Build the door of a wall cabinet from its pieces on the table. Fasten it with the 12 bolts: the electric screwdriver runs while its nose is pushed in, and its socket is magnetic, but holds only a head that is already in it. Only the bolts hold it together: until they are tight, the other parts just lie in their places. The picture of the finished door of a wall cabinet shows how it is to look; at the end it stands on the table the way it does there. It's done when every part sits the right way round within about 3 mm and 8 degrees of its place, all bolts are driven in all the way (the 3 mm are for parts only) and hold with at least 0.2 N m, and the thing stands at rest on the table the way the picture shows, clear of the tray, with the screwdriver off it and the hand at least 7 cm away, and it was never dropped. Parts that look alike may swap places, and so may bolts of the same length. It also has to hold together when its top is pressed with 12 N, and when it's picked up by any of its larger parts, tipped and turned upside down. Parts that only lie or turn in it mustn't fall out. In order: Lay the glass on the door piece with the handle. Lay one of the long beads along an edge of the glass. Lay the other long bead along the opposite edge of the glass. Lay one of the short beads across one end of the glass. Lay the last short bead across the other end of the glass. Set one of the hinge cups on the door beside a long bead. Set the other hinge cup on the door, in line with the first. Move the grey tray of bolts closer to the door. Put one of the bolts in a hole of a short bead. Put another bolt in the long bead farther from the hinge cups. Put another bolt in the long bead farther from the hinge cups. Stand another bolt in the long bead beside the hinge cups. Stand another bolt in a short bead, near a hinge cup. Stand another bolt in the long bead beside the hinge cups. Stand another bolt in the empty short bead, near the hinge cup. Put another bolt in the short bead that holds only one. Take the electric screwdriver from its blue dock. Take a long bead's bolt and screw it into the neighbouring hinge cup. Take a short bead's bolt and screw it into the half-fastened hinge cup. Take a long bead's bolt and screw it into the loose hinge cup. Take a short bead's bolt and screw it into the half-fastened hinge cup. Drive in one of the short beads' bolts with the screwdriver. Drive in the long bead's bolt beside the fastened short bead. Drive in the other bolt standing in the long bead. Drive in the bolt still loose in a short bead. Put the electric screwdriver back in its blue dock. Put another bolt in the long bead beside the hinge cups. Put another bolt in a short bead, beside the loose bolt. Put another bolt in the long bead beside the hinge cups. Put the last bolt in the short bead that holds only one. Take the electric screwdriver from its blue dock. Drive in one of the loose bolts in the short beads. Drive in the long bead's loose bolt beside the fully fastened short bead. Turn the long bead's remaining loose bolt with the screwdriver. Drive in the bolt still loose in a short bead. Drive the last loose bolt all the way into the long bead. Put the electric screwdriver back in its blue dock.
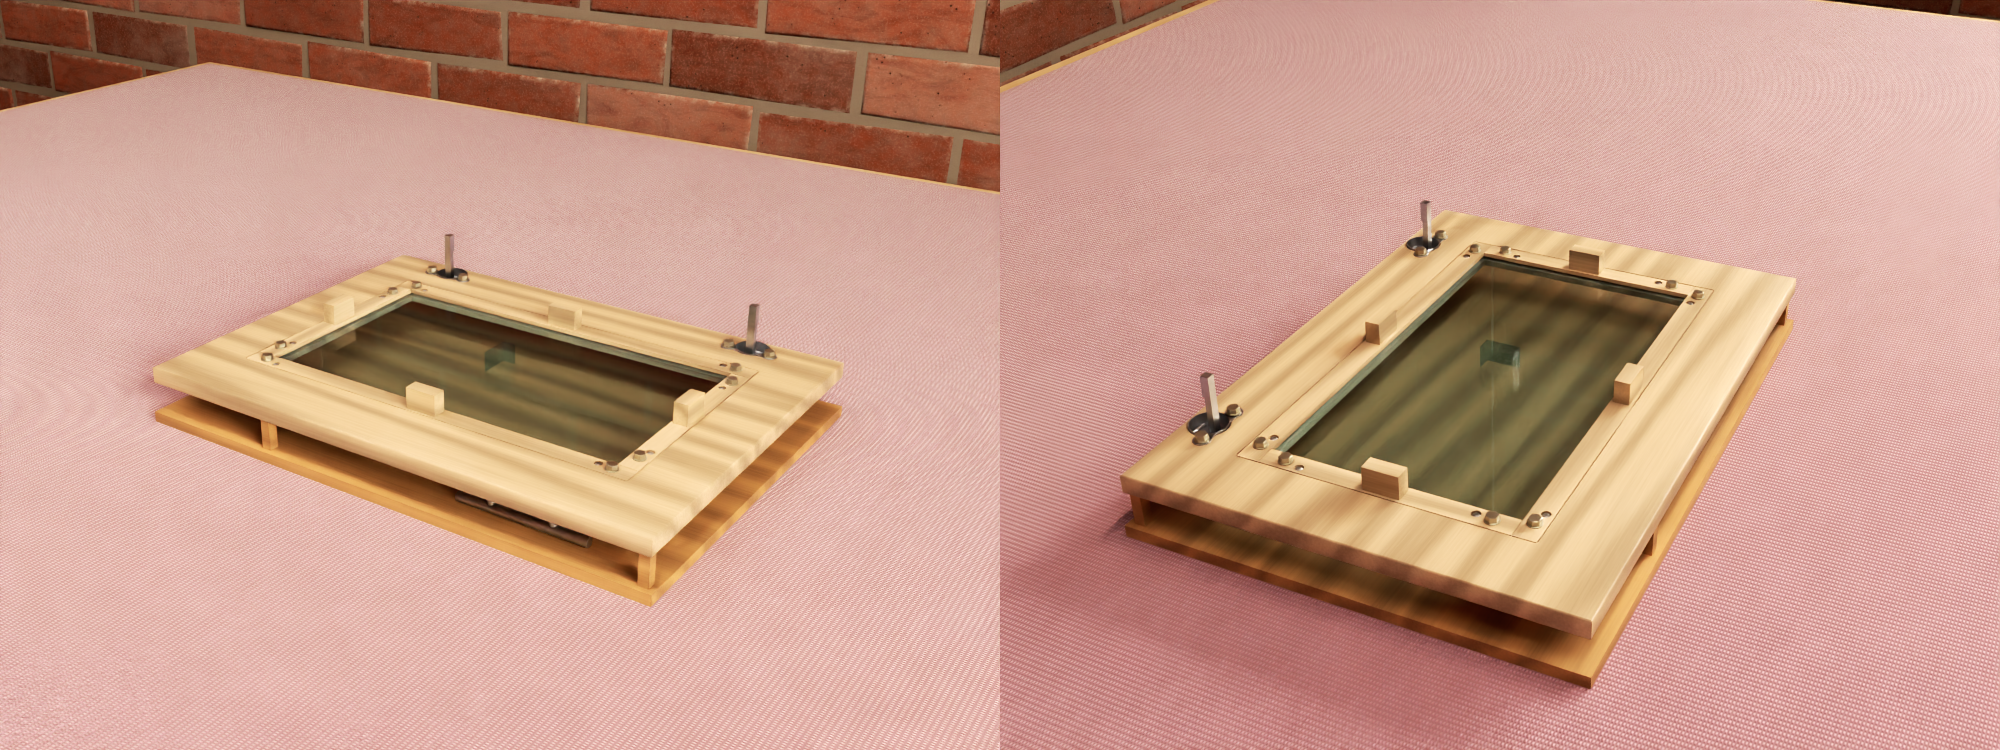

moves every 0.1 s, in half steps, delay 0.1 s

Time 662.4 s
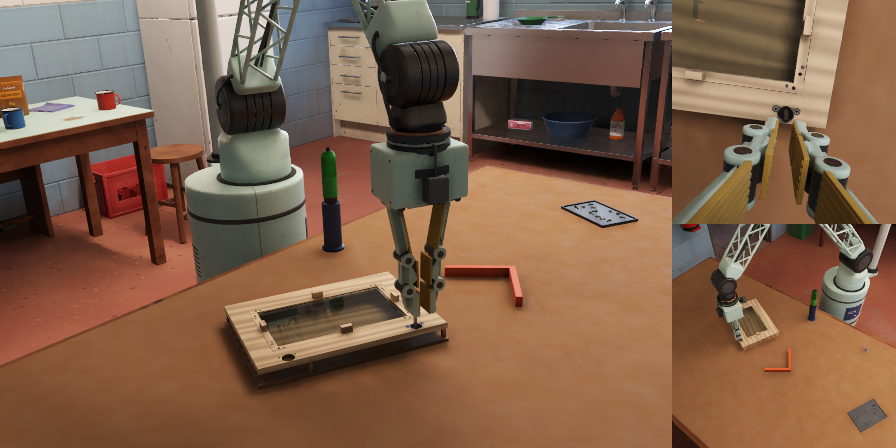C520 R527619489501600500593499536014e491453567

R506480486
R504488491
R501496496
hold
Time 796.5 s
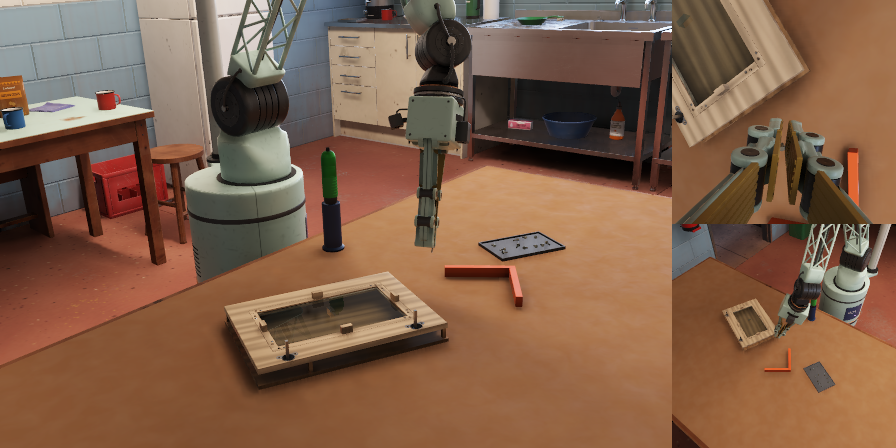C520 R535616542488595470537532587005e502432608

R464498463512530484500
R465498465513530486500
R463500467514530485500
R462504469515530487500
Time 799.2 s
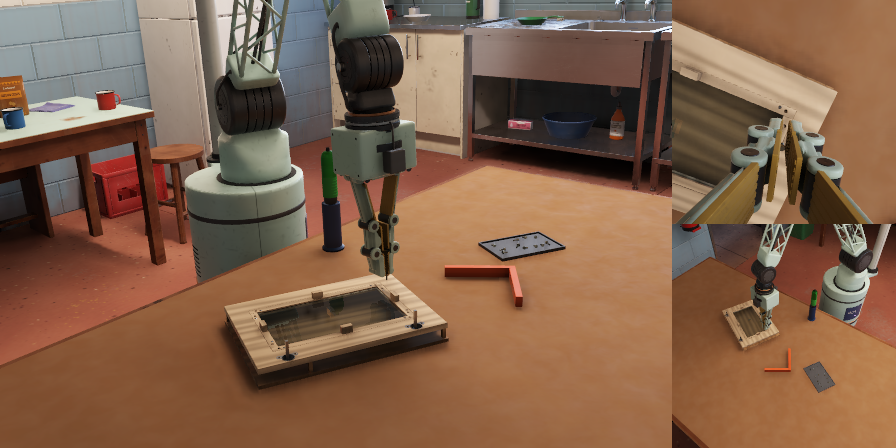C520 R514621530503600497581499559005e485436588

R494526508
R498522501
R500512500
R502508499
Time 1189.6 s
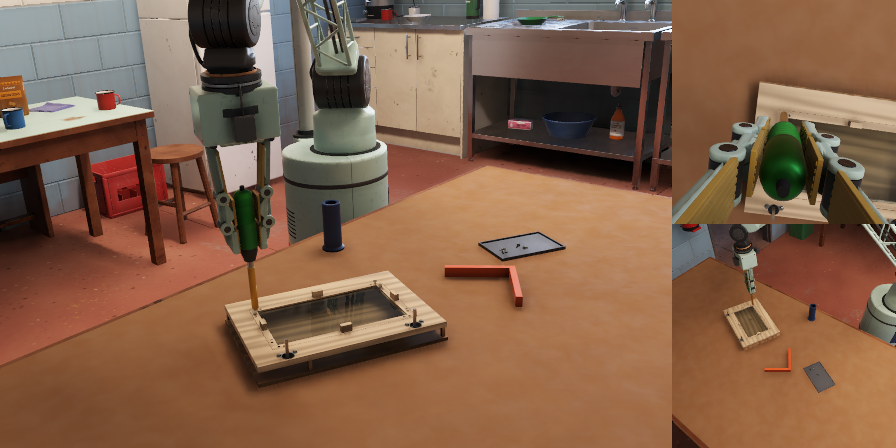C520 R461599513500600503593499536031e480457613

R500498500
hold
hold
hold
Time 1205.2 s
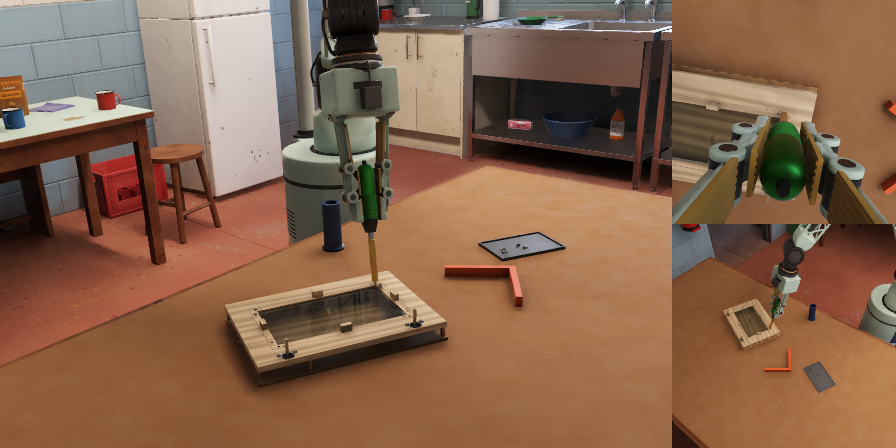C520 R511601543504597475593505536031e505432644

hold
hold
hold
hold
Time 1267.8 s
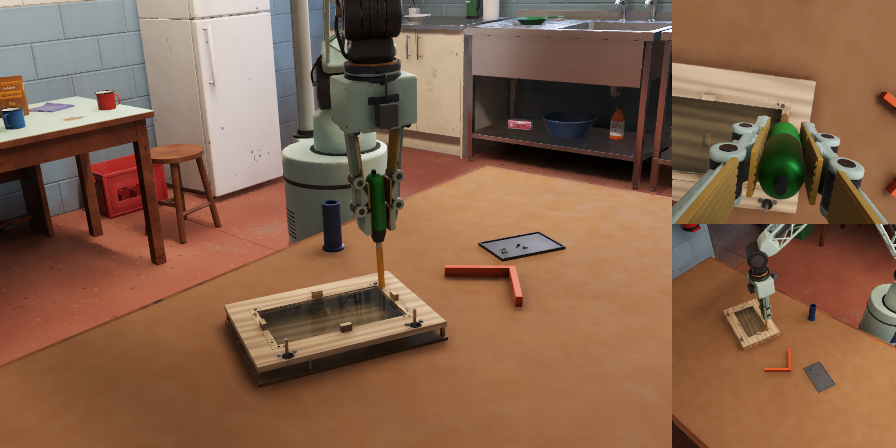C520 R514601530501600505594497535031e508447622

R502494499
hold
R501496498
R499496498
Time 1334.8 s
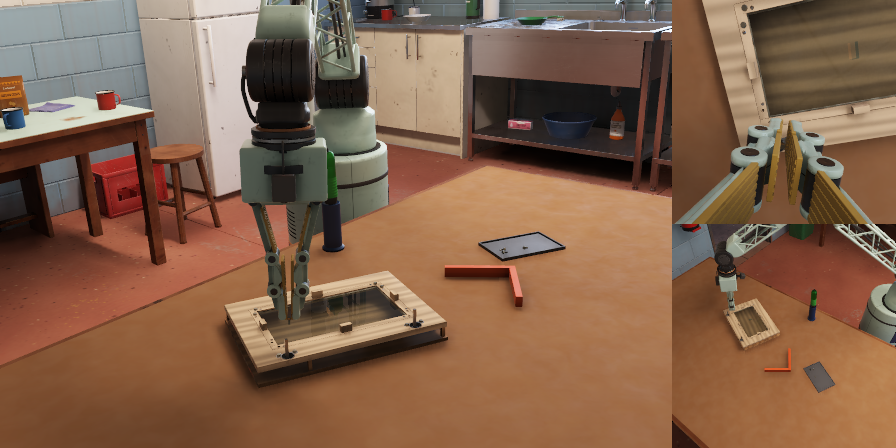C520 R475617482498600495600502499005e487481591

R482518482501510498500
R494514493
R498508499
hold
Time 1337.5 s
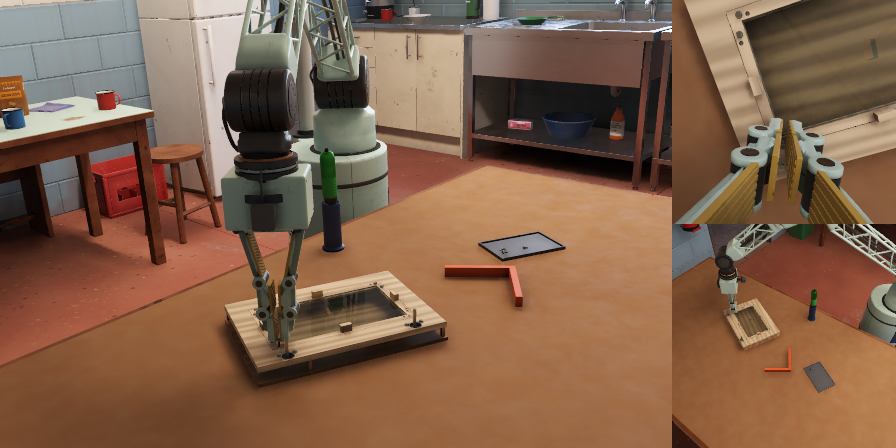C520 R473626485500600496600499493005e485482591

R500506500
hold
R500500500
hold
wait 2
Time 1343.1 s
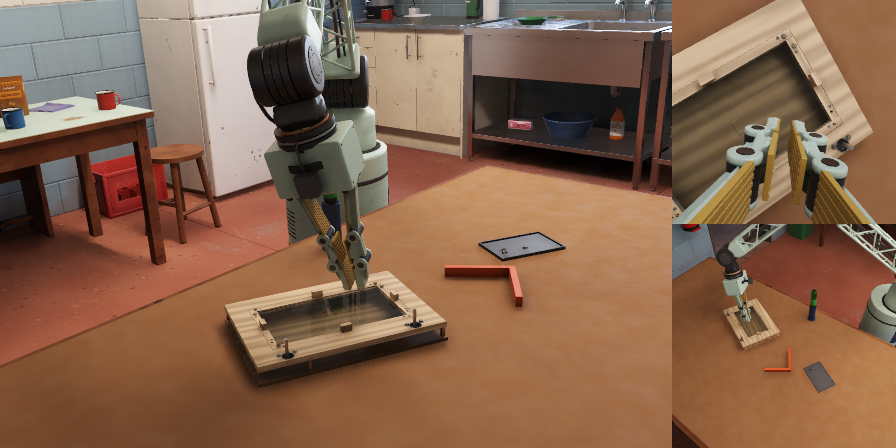C520 R506614507527595514591479465011e491472597

R570498563522514481500
R573500564522514481500
R571502565522514481500
R570506563522514481500
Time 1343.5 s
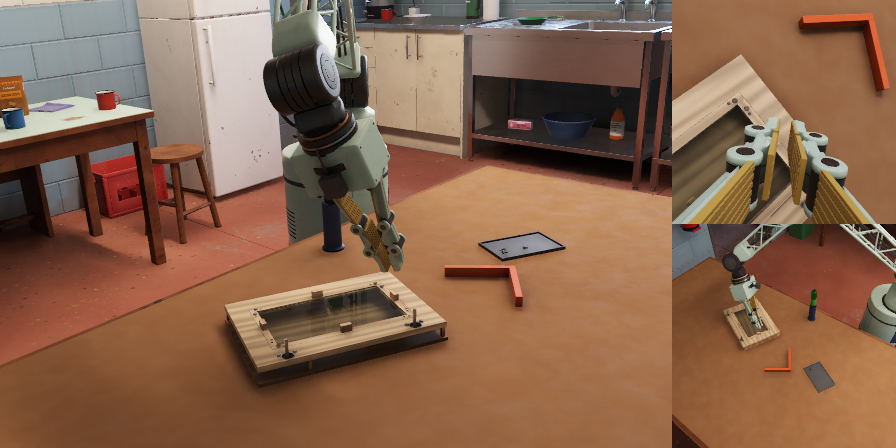C520 R519614519538590522585475454011e493471598

R570508563522514483500
R571510565524512483500
R573512566524512483500
R573514564524512483500
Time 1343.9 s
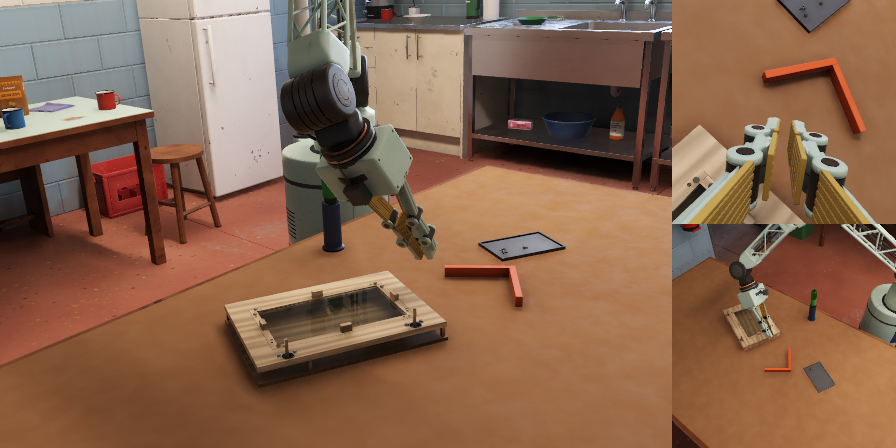C520 R536616534551580531576474440011e497471598

R574510562523512485500
R572512560523510485500
R572510562525510484500
R572514562525510484500
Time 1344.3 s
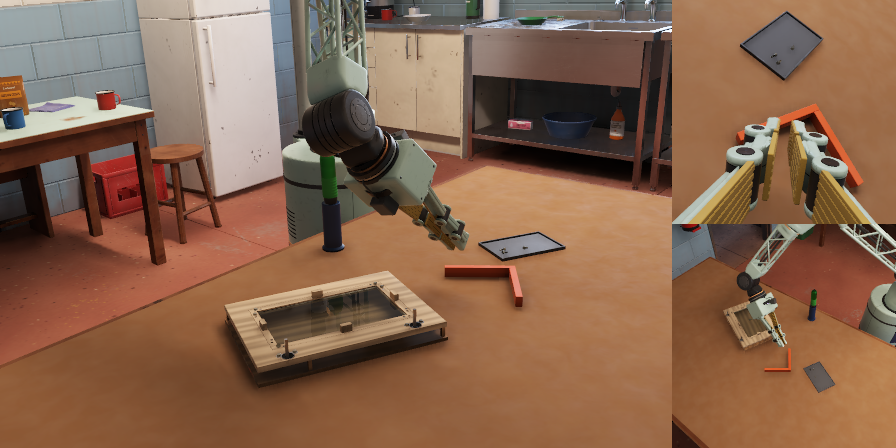C520 R550618546560571537569477432011e500472597

R574516562525510486500
R574518562525510486500
R572518562525510486500
R569516563525510486500
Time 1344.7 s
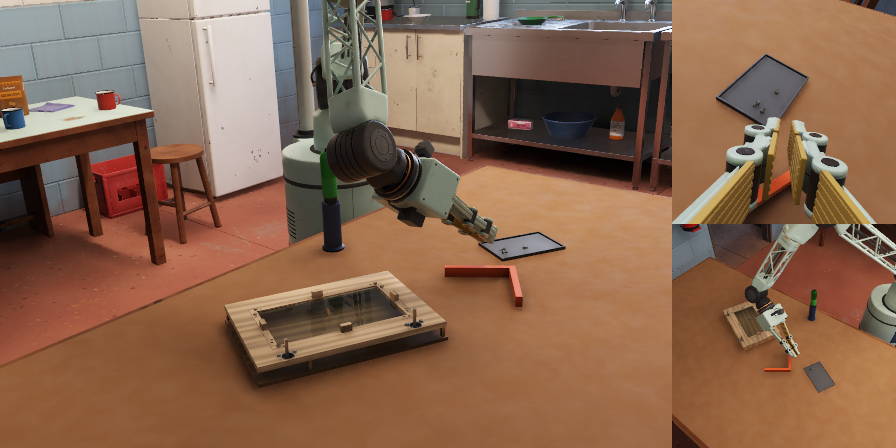C520 R566622559569558543562484423011e505476594

R569516565525508486500
R569518565525506486500
R569522563524506489500
R559526553522506489500
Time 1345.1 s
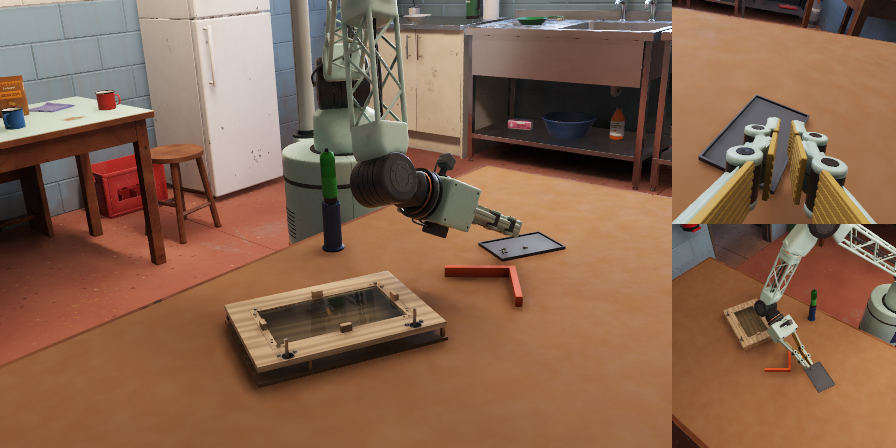C520 R583626574576543549556494417011e514484588

R544532537516504491500
R524534518509502495500
R510524507503502497500
R502514501
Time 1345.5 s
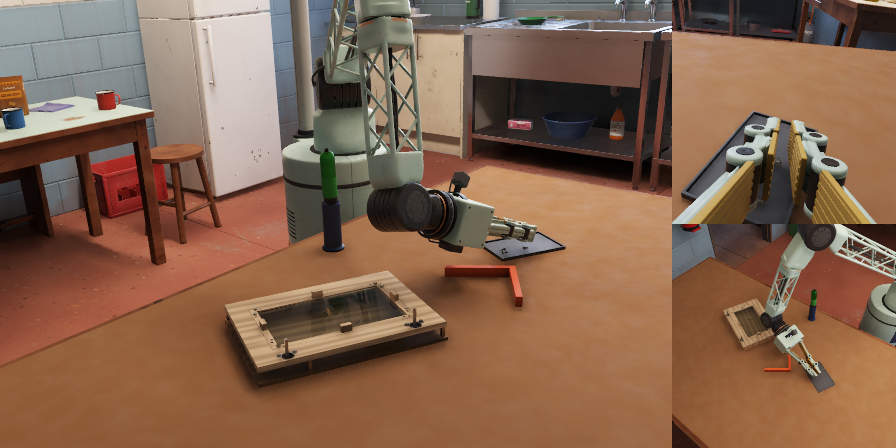C520 R589632580578536550555499416011e518491584

hold
hold
hold
hold
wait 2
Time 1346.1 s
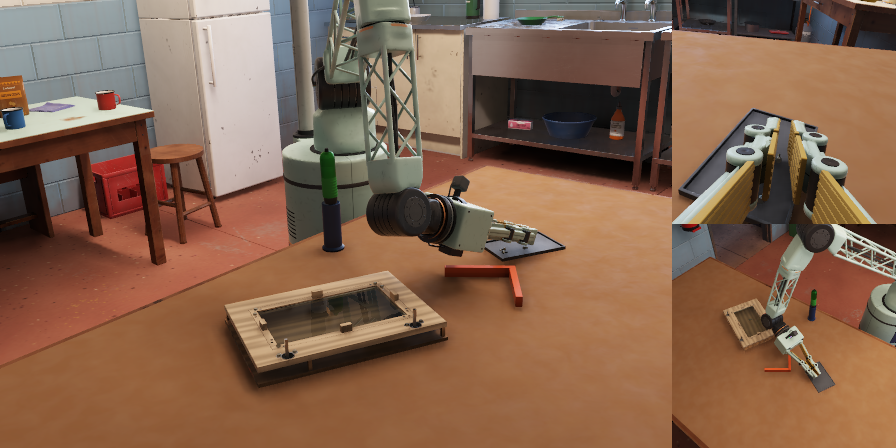C520 R589633580579536550554498416011e518493583

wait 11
R498500501
R496502499
R496506499
R496510499
R496512499
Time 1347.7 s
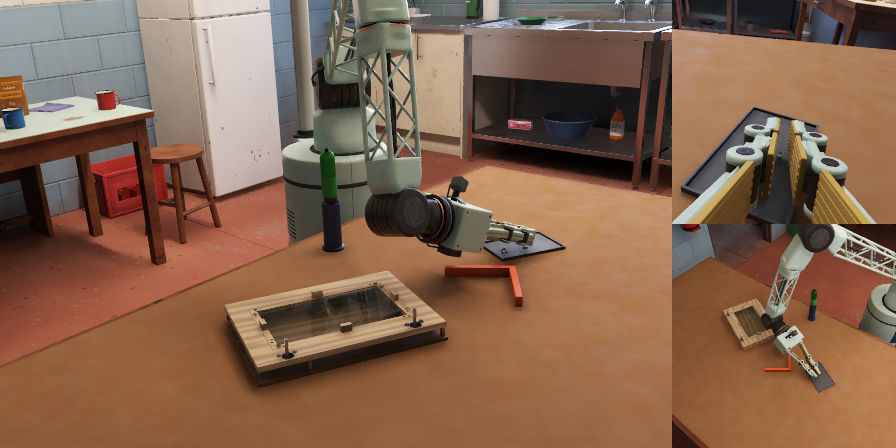C520 R588634579579536550554498416011e517493583

R496510499
R498508501
R500506500
R499506498
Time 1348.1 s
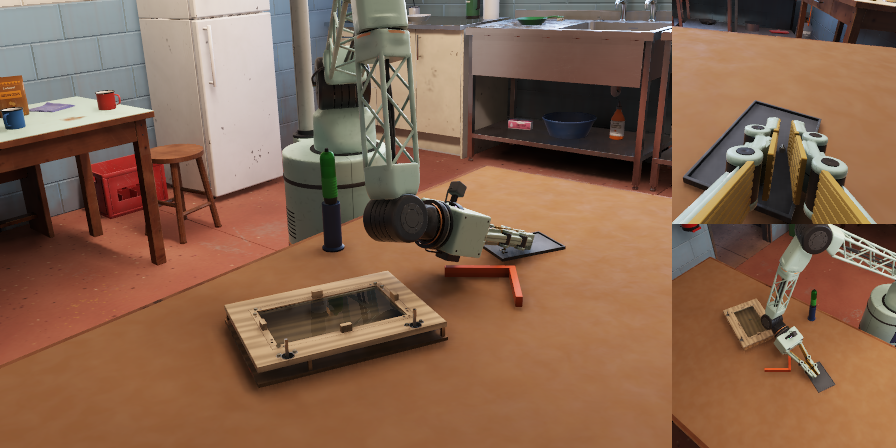C520 R588636579579536550554498416011e517495582

R499504498
hold
R500502500
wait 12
R500500500
hold
hold
hold
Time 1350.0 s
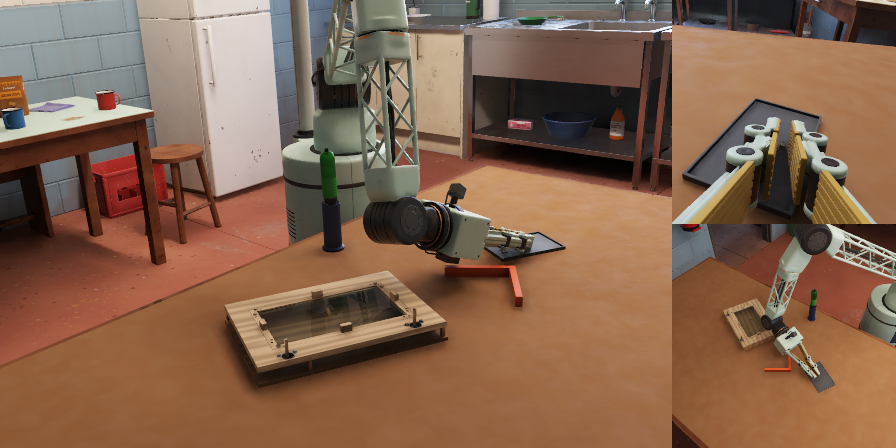C520 R588636579579536550554498416011e517496582

R500500500500500500489
hold
hold
hold
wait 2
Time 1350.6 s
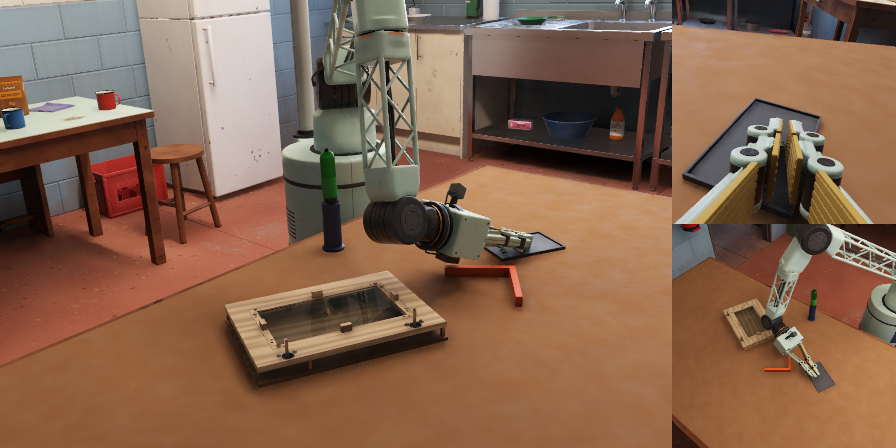C520 R588636579579536550554498416005e517496582

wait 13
R499494498
R497484497
R486474487497498503500
R472466477491498505500
R453468462485496506500
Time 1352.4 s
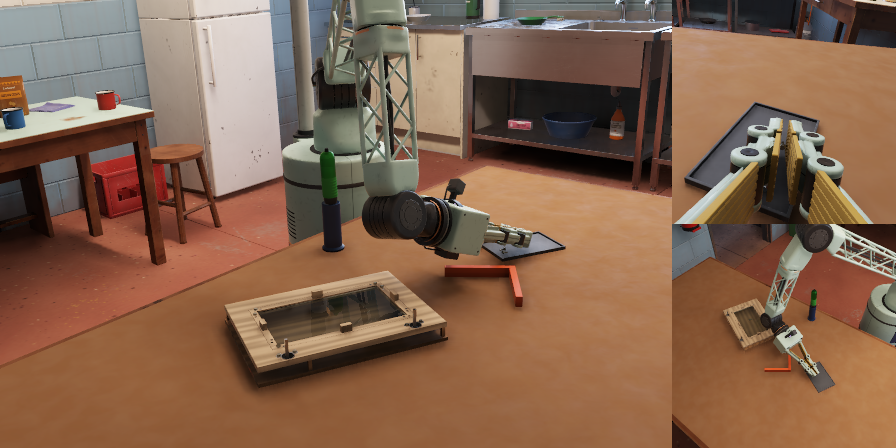C520 R586633578579537550554498416005e516493583

R437472450480494510500
R429478444478492511500
R429478444477492513500
R430482439477492513500
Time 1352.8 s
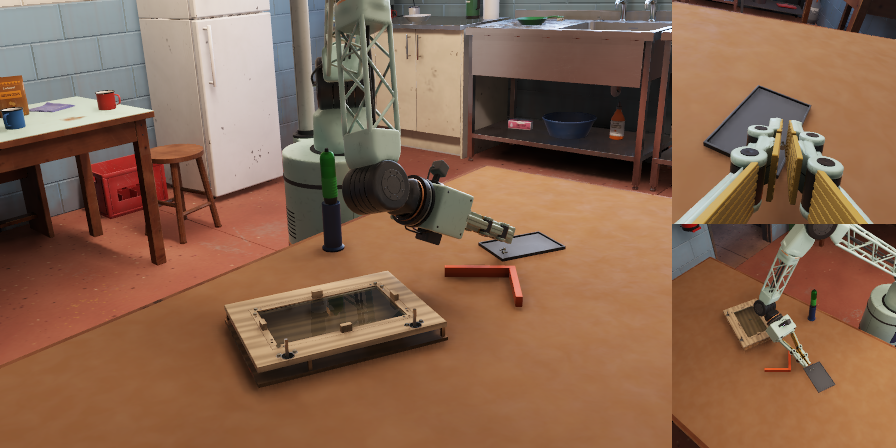C520 R574627568574548547558490419006e509484588

R433484436477492513500
R431486435479492512500
R428484438477490513500
R423484437477490515500
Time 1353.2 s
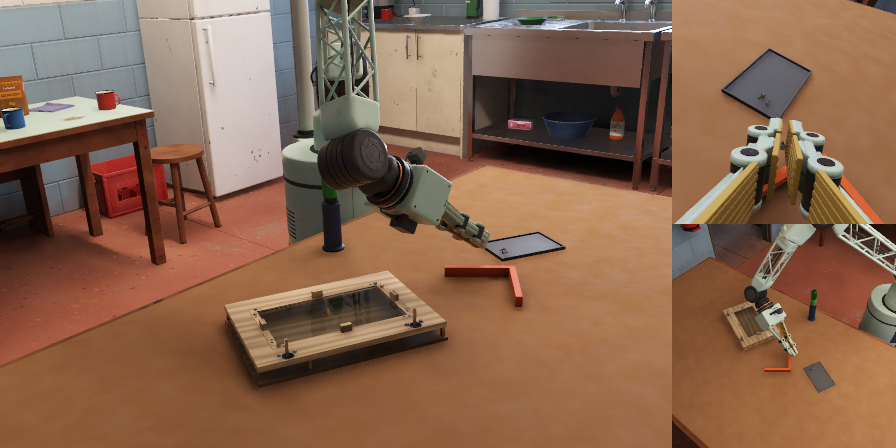C520 R559623555567561542563482425006e502478592

R422486439477490515500
R424488441477490515500
R425488445477490515500
R427490444478490517500
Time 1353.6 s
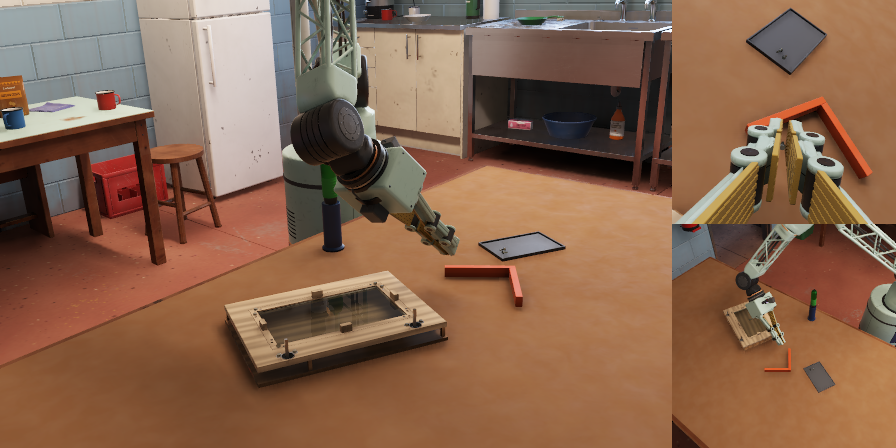C520 R542620542559573536570477433006e497474595

R427492442478488517500
R428492440480488516500
R428492438480488516500
R428494438480488516500
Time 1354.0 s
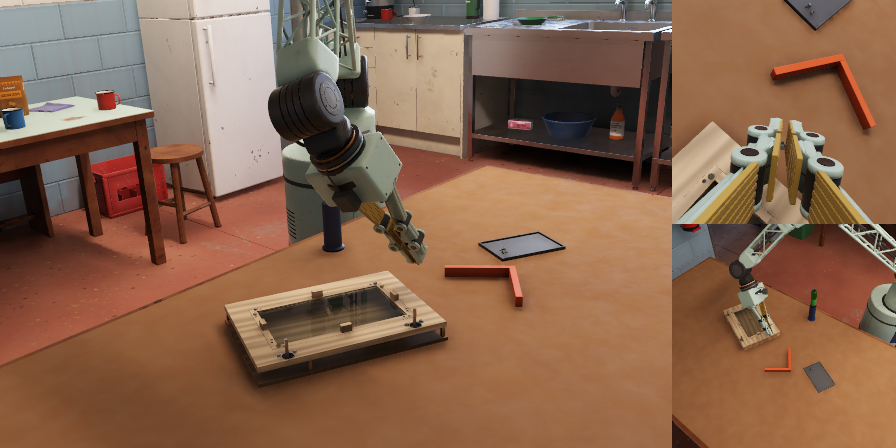C520 R524617528547584528579475444005e492472597

R430496439480488518500
R430498439480488518500
R428498438480486518500
R425498436480486518500
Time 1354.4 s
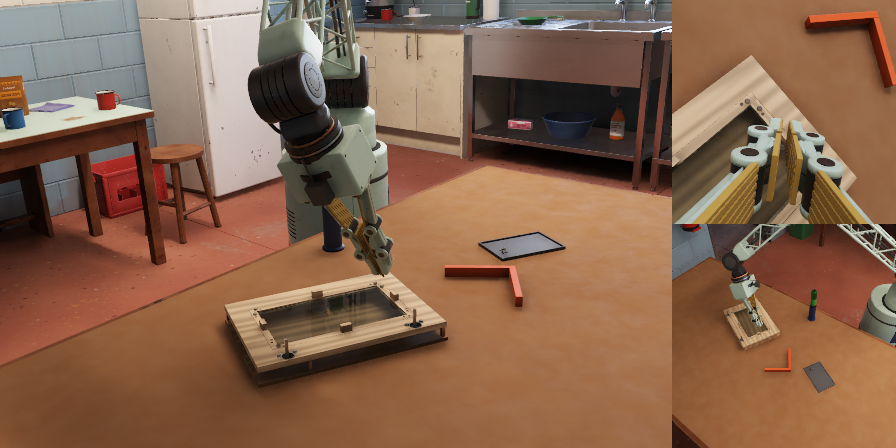C520 R511616517536591521585477453005e490473597

R426500438480488518500
R428502440480488518500
R432502439481486520500
R432502439481486520500
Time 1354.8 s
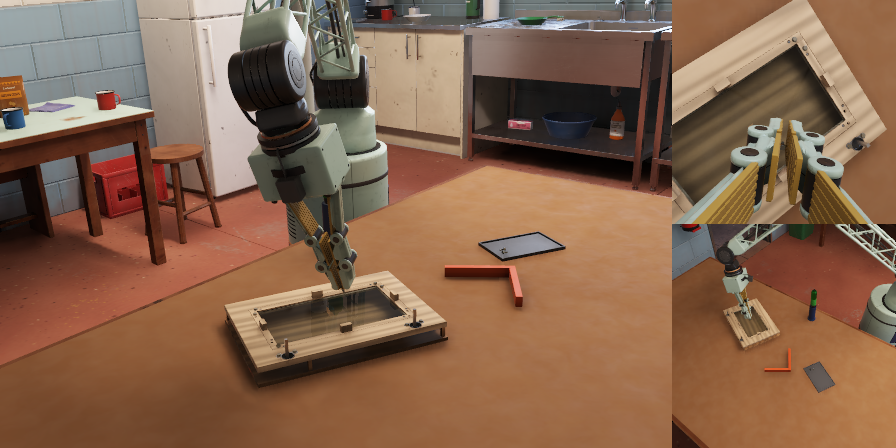C520 R495615504524596513592481465005e487475595

R430504439483486522500
R426506440483486522500
R428508440483486522500
R437512448485488519500
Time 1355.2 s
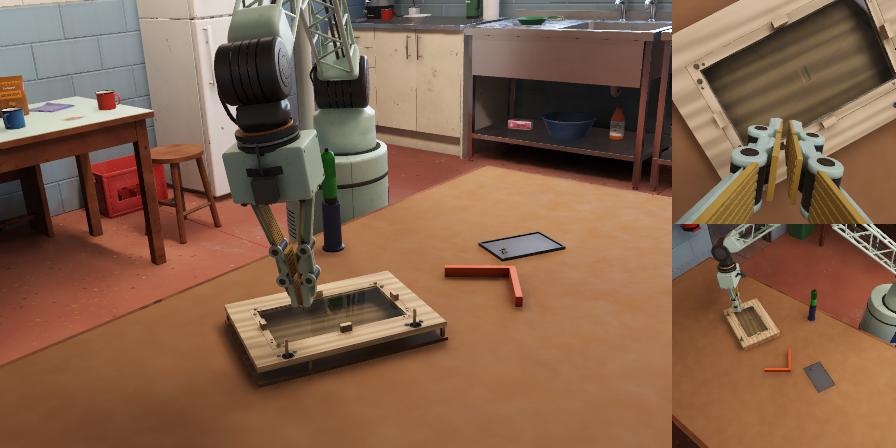C520 R480616491511599504597490477005e485479593

R450518458487490514500
R470522475491494511500
R488516489
R501510498
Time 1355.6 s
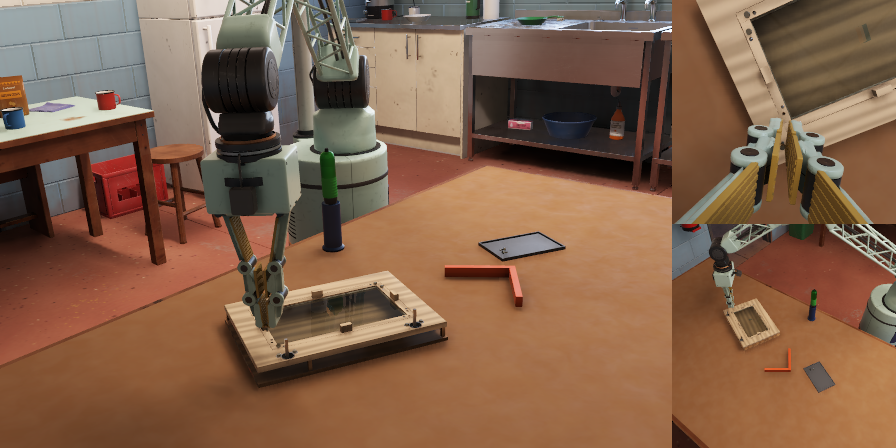C520 R468619482501600497599498484005e483483590

R502504499
hold
hold
hold
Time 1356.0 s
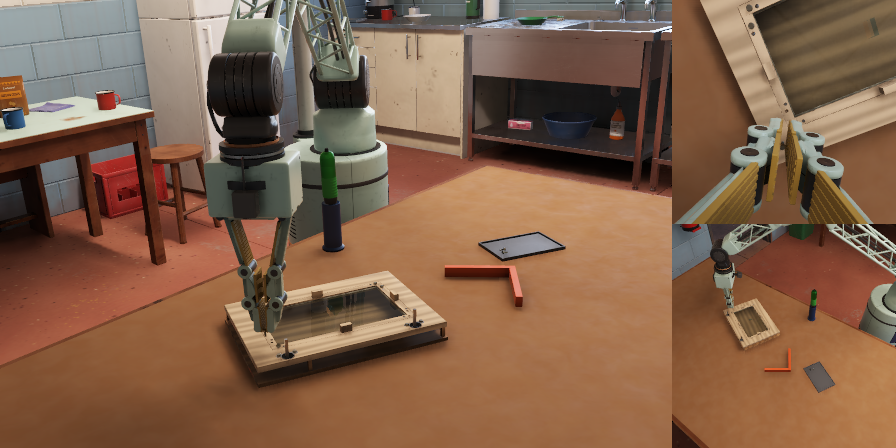C520 R468620482500600496599499484005e483482591

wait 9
R501500502
R504502513
R505504524
R505510530
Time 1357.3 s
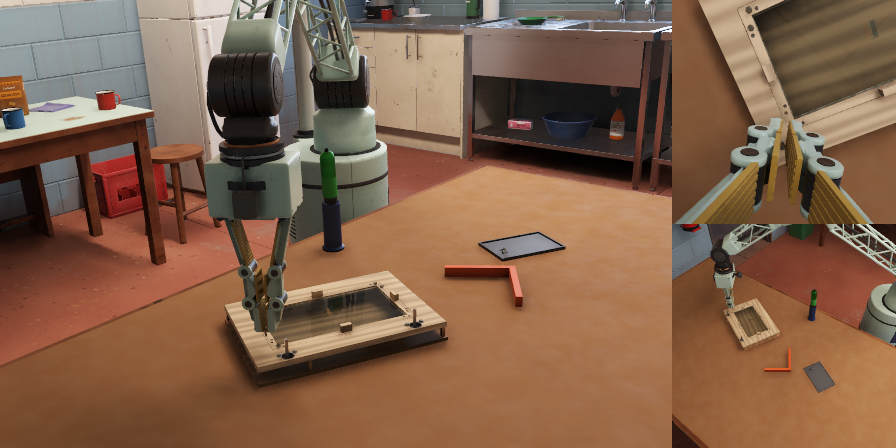C520 R469620484500600496599499484005e484480592

R505516532
R504522520
R500522508
R500520500
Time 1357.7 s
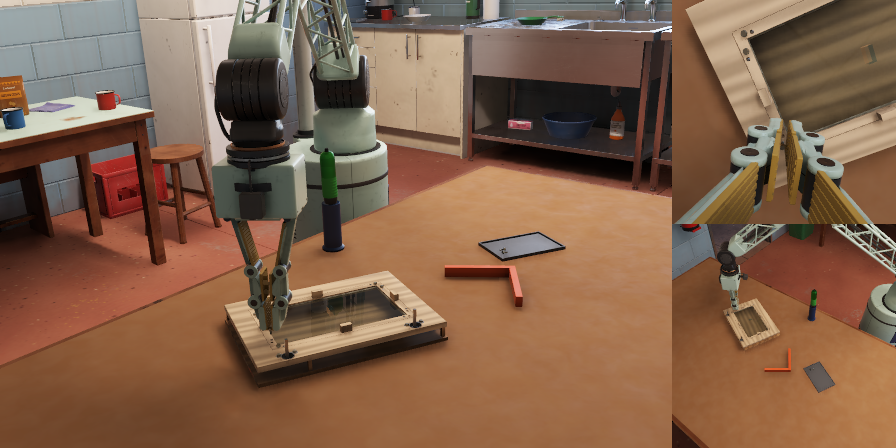C520 R470623489500600495599499484005e484478594

R500512500
R500506500
R500508500
R500506500
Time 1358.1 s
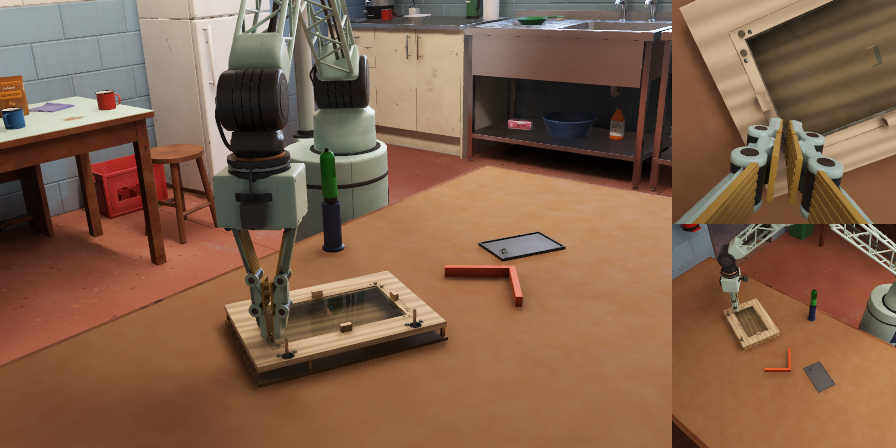C520 R470626489500600496599499484005e484480592

R500504500
hold
hold
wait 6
R500500500500500500514
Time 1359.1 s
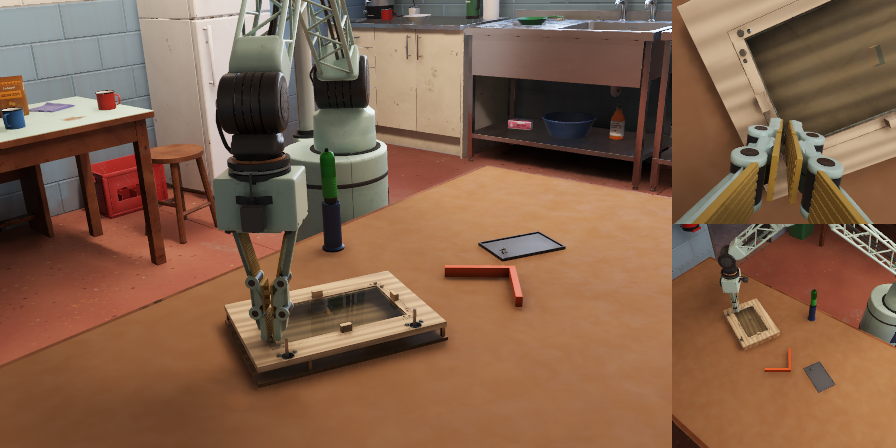C520 R470627489500600496599499484005e484480592

R500500500500500500505
hold
hold
hold
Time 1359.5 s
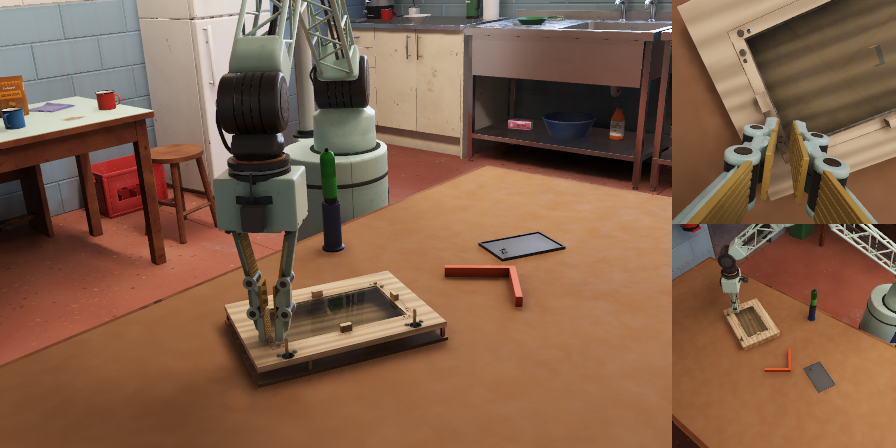C520 R470627489500600496599499484011e484480592

hold
hold
hold
R500498500
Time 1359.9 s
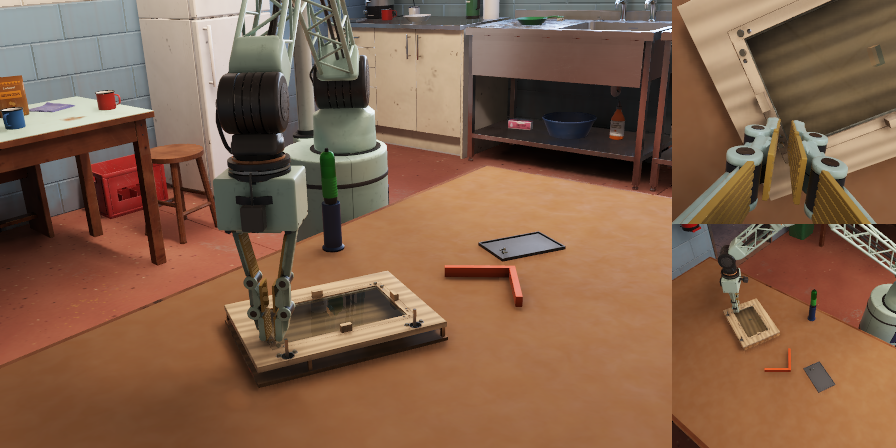C520 R470627489500600496599499484011e484480592

R500494500
R500484500
R500474500
R498468494
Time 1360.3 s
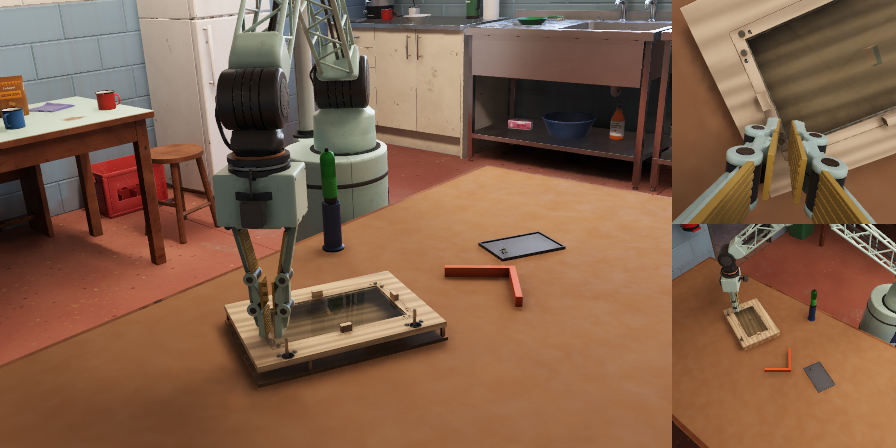C520 R470624489500600496599499484011e484479593

R496468478
R493476469
R493484469
R496492478
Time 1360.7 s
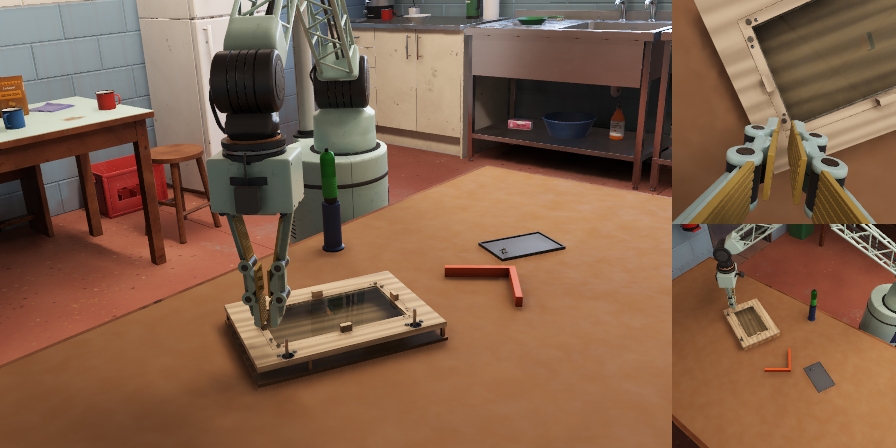C520 R469619484500600496599499484011e484479593

R499498490
R499502498498500501500
R500500500
hold
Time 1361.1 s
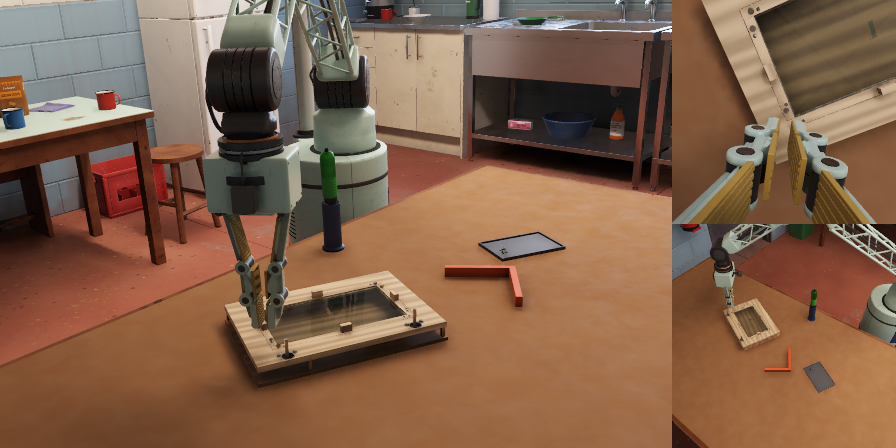C520 R468618482500600496599499484011e483481591

hold
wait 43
R502496501
R508490506500502500489
R525484520500510500500
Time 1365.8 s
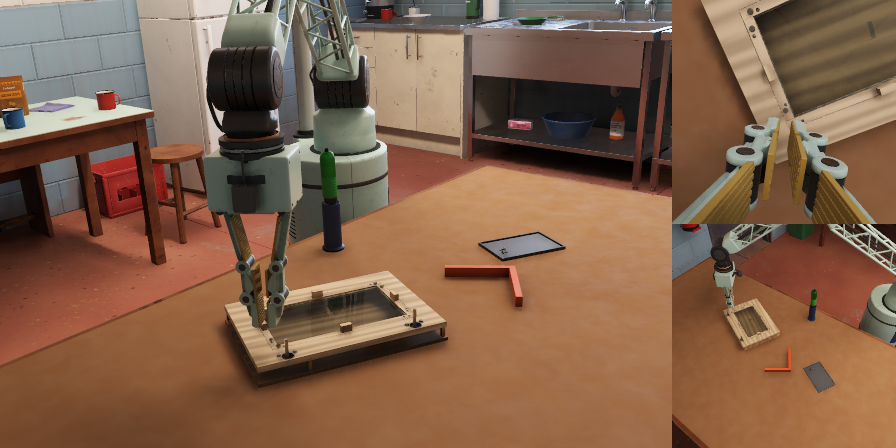C520 R469617483500600496599499484011e484480592

R540482538500516500500
R557486558500520500500
R565492573502526499500
R576496576502528499500
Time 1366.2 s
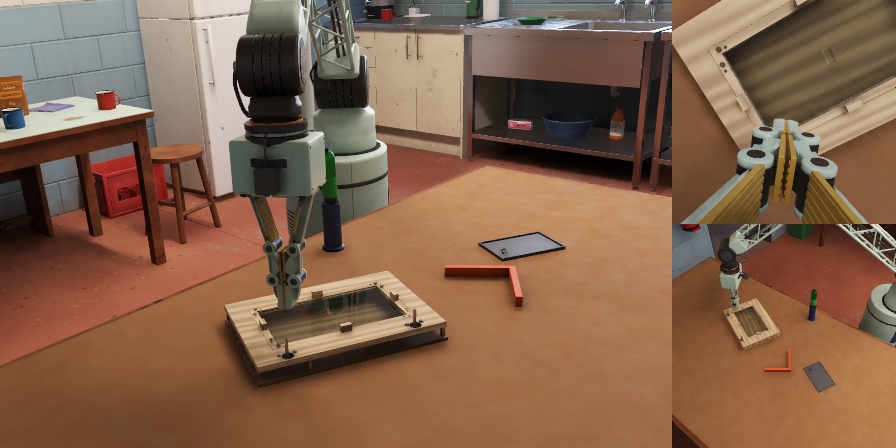C520 R480615494499600495595499469000e491469600

R583494576504528499500
R584496573504528499500
R580500568504526499500
R578504569506526498500
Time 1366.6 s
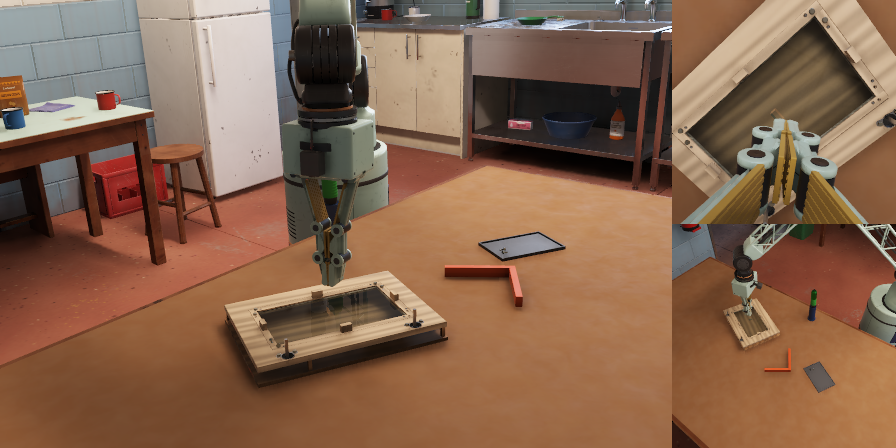C520 R497614510498600495586499449000e501458609

R578506569506528498500
R577504571504528499500
R577500569504526499500
R574502568503526497500
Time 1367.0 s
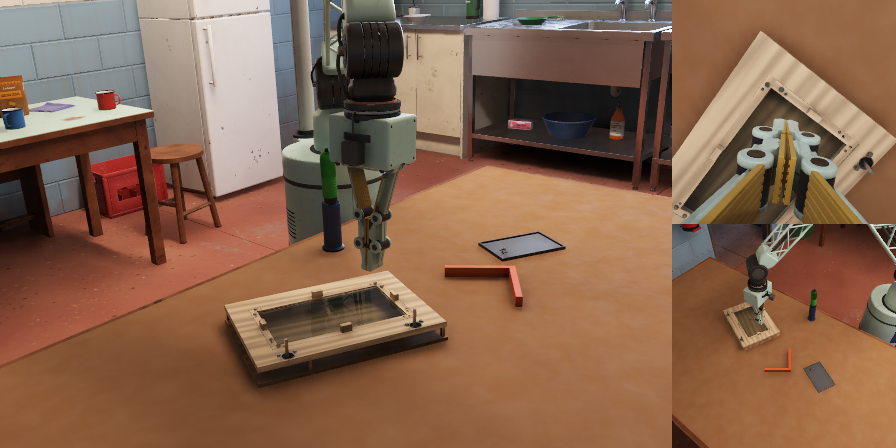C520 R512615523497600496576500435000e508453614

R569508563503526497500
R566510562504526499500
R569510559504524499500
R572510560504524499500
